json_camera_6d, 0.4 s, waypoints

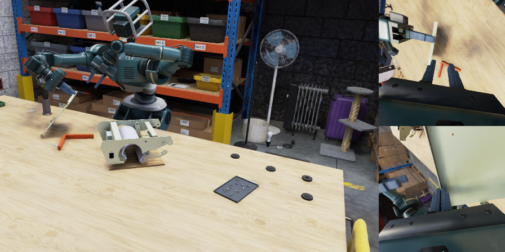R -557 -157 1496, 73 59 34, -66 73 17, 2. L -449 -199 1455, -61 77 20, 78 53 34, 30. Base. Camera 579, 6 -94 -35
{"right": {"position": [-0.557, -0.157, 1.496], "rotation": [0.152, 0.350, -0.924, -0.665, 0.728, 0.167], "gripper": 0.002}, "left": {"position": [-0.449, -0.199, 1.455], "rotation": [-0.155, -0.358, 0.921, 0.776, 0.532, 0.338], "gripper": 0.030}, "base": [0.000, 0.000, 0.000]}

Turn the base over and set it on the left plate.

{"right": {"position": [-0.568, -0.164, 1.491], "rotation": [0.155, 0.356, -0.922, -0.616, 0.764, 0.192], "gripper": 0.000}, "left": {"position": [-0.522, -0.171, 1.453], "rotation": [-0.155, -0.357, 0.921, 0.775, 0.535, 0.338], "gripper": 0.030}, "base": [-0.001, 0.000, 0.000]}
